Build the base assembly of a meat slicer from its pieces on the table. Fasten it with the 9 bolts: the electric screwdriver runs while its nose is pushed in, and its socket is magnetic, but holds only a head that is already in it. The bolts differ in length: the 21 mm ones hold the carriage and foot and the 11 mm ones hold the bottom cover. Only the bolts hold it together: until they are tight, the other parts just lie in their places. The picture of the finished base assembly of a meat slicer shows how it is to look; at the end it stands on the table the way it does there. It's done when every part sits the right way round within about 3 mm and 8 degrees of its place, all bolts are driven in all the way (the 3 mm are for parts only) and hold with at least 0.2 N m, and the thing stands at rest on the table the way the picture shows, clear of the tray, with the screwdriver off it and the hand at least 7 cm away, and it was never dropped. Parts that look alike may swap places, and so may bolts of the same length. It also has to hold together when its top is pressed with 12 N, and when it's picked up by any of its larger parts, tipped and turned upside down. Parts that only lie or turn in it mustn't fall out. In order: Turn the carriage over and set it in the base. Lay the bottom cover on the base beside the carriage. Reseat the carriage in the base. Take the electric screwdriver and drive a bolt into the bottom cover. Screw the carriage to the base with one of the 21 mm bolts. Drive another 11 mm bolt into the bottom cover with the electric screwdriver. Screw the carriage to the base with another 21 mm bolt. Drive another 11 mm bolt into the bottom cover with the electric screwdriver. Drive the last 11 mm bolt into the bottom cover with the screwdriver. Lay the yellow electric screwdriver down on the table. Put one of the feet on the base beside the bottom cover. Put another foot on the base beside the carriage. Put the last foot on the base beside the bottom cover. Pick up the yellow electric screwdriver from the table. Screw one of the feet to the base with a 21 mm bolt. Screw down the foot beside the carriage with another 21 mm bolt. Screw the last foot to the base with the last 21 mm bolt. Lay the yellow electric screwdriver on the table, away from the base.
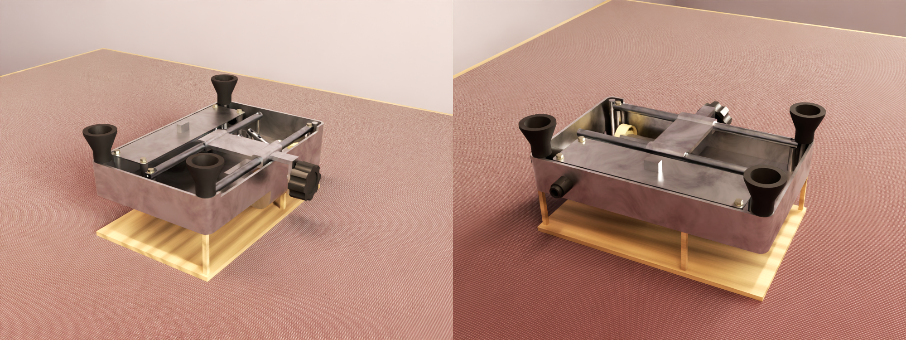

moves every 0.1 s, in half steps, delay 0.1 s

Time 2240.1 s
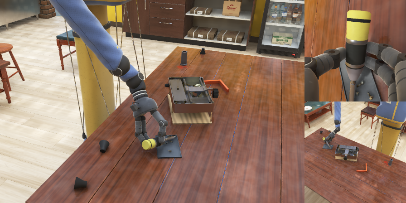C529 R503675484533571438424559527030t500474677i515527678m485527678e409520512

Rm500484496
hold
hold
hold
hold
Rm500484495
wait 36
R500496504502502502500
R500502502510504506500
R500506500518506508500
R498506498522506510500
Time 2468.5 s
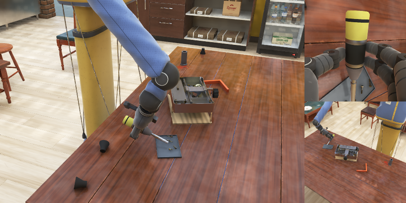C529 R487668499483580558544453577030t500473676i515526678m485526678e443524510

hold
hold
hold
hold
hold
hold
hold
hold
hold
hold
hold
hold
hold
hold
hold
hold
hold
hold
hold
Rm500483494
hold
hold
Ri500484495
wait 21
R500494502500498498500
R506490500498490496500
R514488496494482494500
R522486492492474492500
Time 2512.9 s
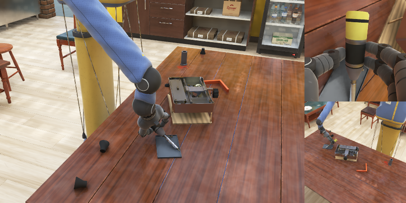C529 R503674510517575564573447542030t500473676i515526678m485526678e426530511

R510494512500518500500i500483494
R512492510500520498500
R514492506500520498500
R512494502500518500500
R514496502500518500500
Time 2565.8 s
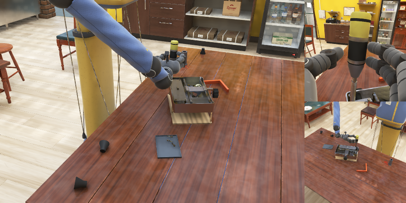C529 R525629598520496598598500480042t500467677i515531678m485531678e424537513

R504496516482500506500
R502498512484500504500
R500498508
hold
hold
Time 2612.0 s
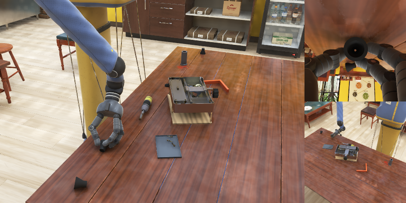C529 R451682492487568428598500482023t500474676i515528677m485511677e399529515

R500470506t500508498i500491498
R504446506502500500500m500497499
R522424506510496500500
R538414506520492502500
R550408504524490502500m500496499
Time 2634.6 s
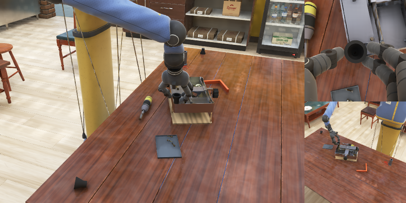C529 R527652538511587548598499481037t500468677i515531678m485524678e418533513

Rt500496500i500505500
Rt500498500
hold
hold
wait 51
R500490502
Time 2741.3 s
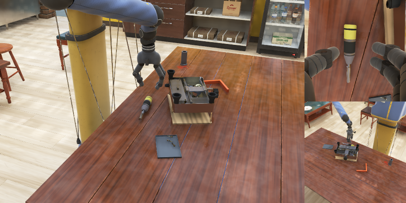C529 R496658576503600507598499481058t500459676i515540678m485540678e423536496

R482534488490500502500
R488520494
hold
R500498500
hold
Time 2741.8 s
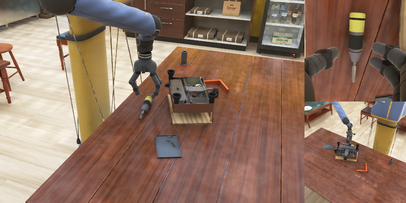C529 R492666572500600500598500481058t500459676i515540678m485540678e424540497

hold
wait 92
R498506502t500501500i500499500m500499500
R498526504t500504500i500497500m500496500
R498542504t500508499i500494500m500494499
R496546504t500513497i500490498m500490498
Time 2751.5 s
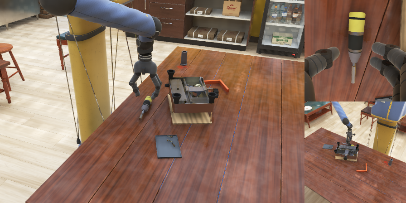C529 R492669572500600500598500481057t500460676i515539678m485539678e424541497

R496542502t500499500i500500501m500499500
R498536502i500503501m500503501
R500532502
R502528504i500502500
R502522504m500501500
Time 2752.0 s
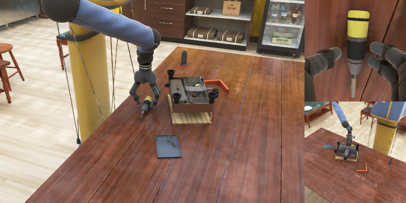C529 R492681572500600500598500481051t500462676i515537678m485536678e425547499

R500510504
R498502502
hold
hold
hold
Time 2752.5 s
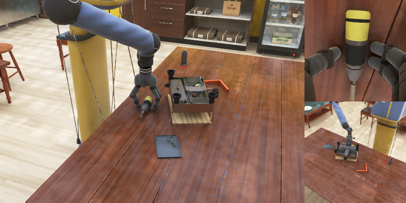C529 R492684572500600500598500481053t500462676i515537678m485537678e425548500

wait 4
Ri500499500m500499500
R500494502t500502500i500498500m500498500
R498492500t500508499i500493499m500493499e504490496
Rt500516496i500488497m500488497
Rt500518495i500485496m500485496
Rt500496502i500502501m500502501
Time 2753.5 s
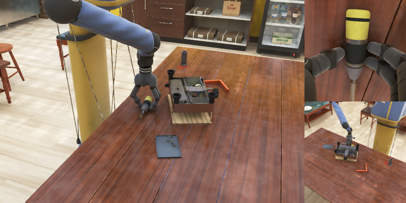C529 R492683572500600500598500481035t500472674i515529677m485529677e426547499

Rt500491503i500506502m500506502
Rt500490503i500507502m500507502
Rt500496501i500504501m500504501
Ri500501500m500501500
Rt500501500
Rm500499500
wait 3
R500498504
hold
hold
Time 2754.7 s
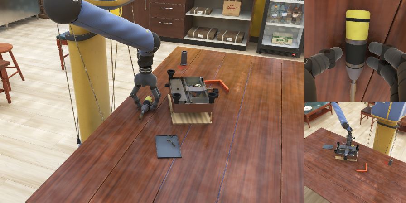C529 R492684572500600500598500481047t500464677i515534678m485533678e426547499

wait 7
Rt500504500i500497500m500497500
Rt500506500i500495500m500494500
Rt500506500i500495500
Rt500506500i500495500m500494500
Rt500506500i500495500m500494500
Rt500501500i500495500m500499500
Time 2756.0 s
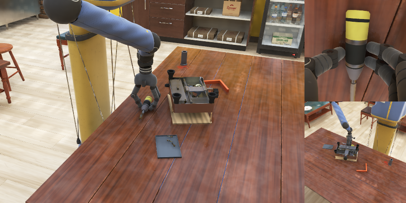C529 R492684572500600500598500481035t500471677i515529678m485528678e426547499

R498498502t500504498i500498499m500497499
Rt500512496i500492498m500491497
Rt500521493i500487496m500485495
Rt500523491i500483494m500482494
Rm500481494
hold
Rt500521492
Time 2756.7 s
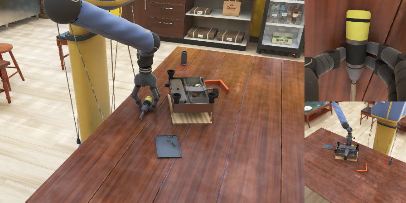C529 R492684572501600500598500481030t500474676i515527678m485527678e426547499

hold
hold
hold
hold
hold
hold
hold
hold
Ri500483494
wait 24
Ri500482494
hold
hold
hold
hold
hold
hold
hold
hold
hold
hold
hold
hold
hold
hold
hold
hold
Rt500520493m500480493
hold
hold
R500486502
R500464502t500521492m500481494
R500446498500496500500
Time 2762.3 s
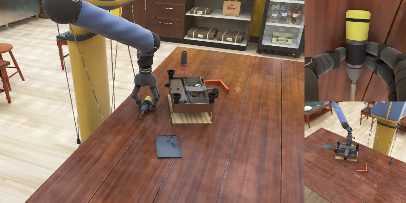C529 R492683572500600500598500481031t500473677i515527678m485527678e425547499

R498442488504490500500
R496450476510482502500
R494464460514474502500
R496474452518470500500
R500478450520470498500
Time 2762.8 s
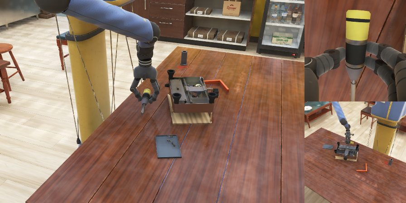C529 R492671567500600506600501494031t500473677i515527678m485527678e419537496

R502478452518470496500
R498482450518468494500
R498482450518468494500
R498482448518470494500
R498482448518472492500
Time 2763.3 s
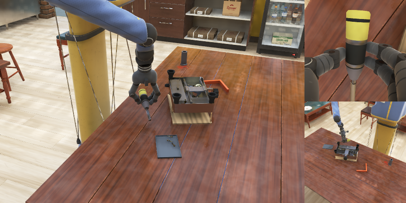C529 R491667554499597524597496523030t500473677i515527678m485527678e408526495

R498484450520472490500
R498486450518470490500
R500486450518470490500
R500488454518472490500
R498492454518474488500e510496498
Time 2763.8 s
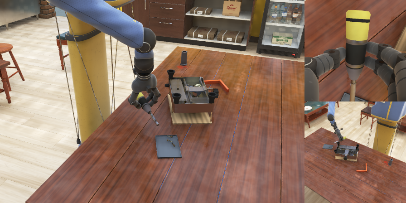C529 R491663540499592540586481547030t500473677i515527678m485527678e404522494

R498494452518474486500
R498492452518472486500
R496492456518474486500
R498492456516476486500
R498498460514478488500
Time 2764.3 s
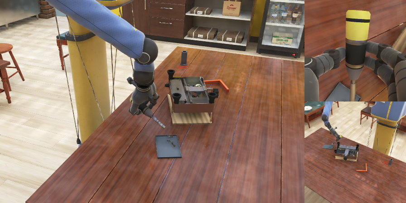C529 R490662527498583555569461561030t500473677i515527678m485526678e406522494

R498508472510484490500
R498516484506490494500
R498522492
R498520498
R498510502500500500500
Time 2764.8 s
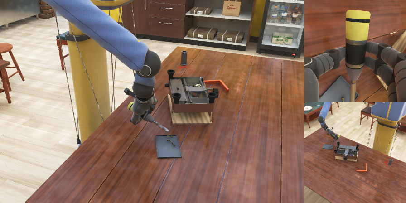C529 R490666520497578562557450565030t500473677i515527678m485526678e412526494

hold
hold
hold
hold
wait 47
R496502496
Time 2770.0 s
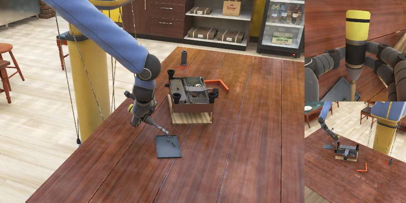C529 R490668520497578562557450565030t500473677i515527678m485526678e413527494

R492512488
R492516488
R496514494
R498512500
R498512500
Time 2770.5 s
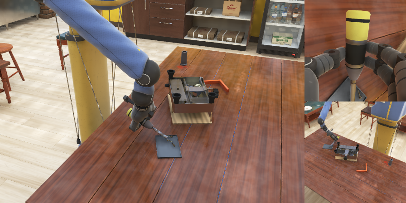C529 R489672517497578562557450565030t500473677i515527678m485526678e414529495

R500506502
hold
R498496502
hold
hold
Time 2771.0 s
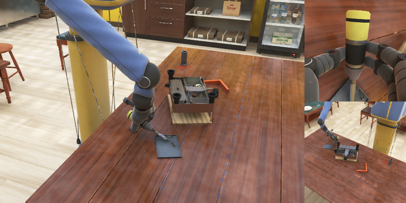C529 R489674517497578562557450565030t500473677i515527678m485526678e415530495

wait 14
R500496502500498500500
R502496502
R502496500
R504494496
R510494496
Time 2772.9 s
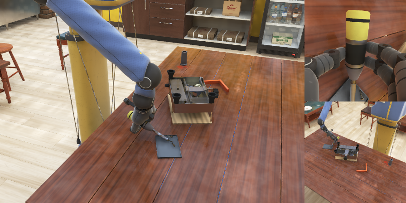C529 R489674517496578562556450566030t500473677i515526678m485526678e416531495

R514496496
R516496496
R516496496
R516496496
R514496502498506500500
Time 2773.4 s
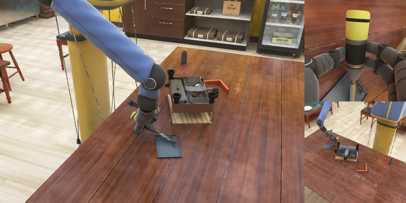C529 R493674515496578562556450566030t500473677i515526678m485526678e419532495

R512494508498512500500
R508496514500516500500
R508496516500518498500
R508496518500518498500
R508494516500516500500
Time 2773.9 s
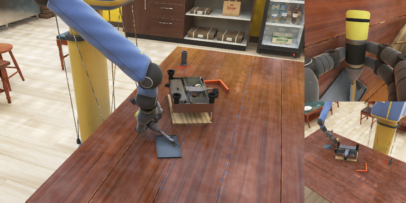C529 R497674517504579562564450559030t500473677i515526678m485526678e416532495

R508494514500516500500
R510494512500518500500
R510494512500518500500
R512492512500518498500
R512494512500518498500
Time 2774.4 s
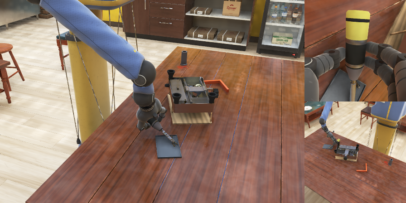C529 R501674520513579560573451548030t500473677i515526678m485526678e410531495

R514496514500516500500
R514498514500516500500
R514496514500518498500
R512496512500518498500
R510496510500516500500
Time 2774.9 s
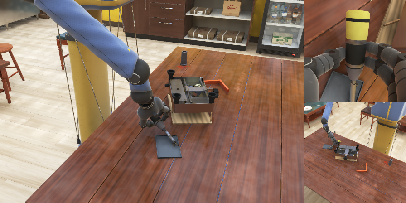C529 R505674523523579557579451536030t500473677i515526678m485526678e406530496

R512494506500516500500
R514494506500518500500
R516494508500518498500e496496500
R516494508500516498500
R516492504500516500500
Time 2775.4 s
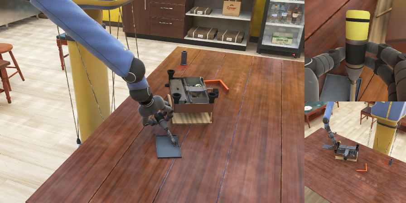C529 R509674525532579553584451523030t500473677i515526678m485526678e403529496

R516494502500516500500
R518494502500516498500
R518494502500514498500
R516494500500514500500
R514494500500514500500
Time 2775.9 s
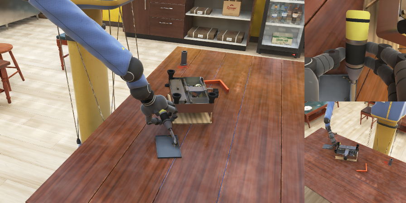C529 R515674525539579548586451511030t500473677i515526678m485526678e401528496

R510496498500512500500
R508496494500508500500
R504496490500504498500
R502496486
R498496484
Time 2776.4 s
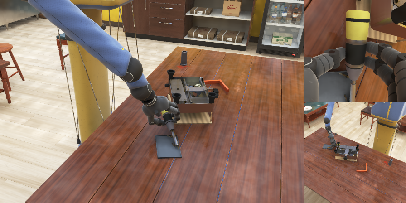C529 R517674522543578545587451504030t500473677i515526678m485526678e401529496

R498494484
R500494486
R500494486
R500494486
R500496484
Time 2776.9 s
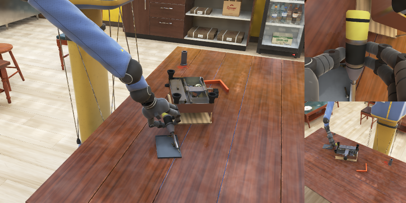C529 R517674518543578545587450504030t500473677i515526678m485526678e401529496

R500496486m500482494
R500496486
R502494488
R502494490
R502494492
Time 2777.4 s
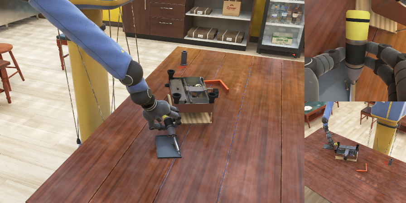C529 R518674513543578545587450504030t500473677i515526678m485526678e402529496

R500494496
hold
R498496500
hold
hold
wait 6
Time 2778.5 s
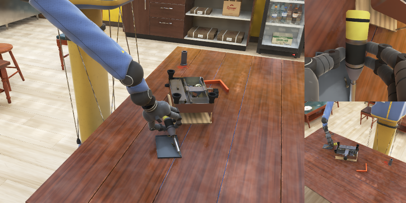C529 R518674512543578545587450504030t500473677i515526678m485526678e402529496

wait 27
Rt500521493
hold
hold
Rt500521492
hold
hold
hold
hold
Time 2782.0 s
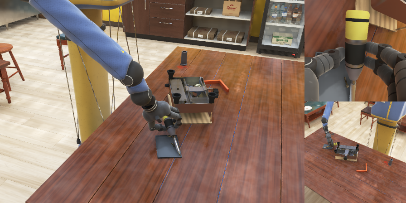C529 R518674512543578545587450504030t500473677i515526678m485526678e402529496

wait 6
R500496502498500502500
R500500504492498506500
R500504508486496512500
R502504508484494516500
R502504508482492518500
R502500506486492518500t500522492
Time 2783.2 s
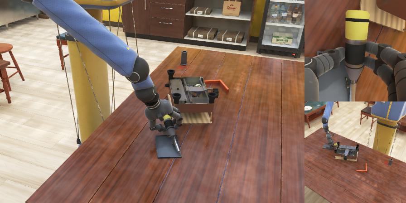C529 R518676513535585540590457510030t500473677i515526678m485526678e405530496

R500496504490494520500
R502492502494494522500
R502492502494492522500
R502494502494492522500
R502496504494494522500
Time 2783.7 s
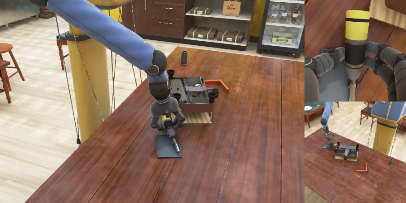C529 R518677514517593534595475519030t500473677i515526678m485526678e414533496

R502494504494494522500e560516501
R502494504494494522500
R504494504494494522500
R502494504492492522500
R502494504492492520500
